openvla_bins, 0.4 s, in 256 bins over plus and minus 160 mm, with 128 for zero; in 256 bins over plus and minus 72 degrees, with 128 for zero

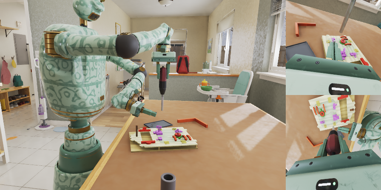R 101 -94 938, 0 98 20, -99 2 -11, 34. L 61 103 1004, 93 32 -17, -24 17 -96, 2. Base. Camera 410, 0 -98 -20

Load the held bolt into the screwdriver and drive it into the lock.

123 132 130 128 128 128 57 135 128 121 125 137 114 0 128 128 128
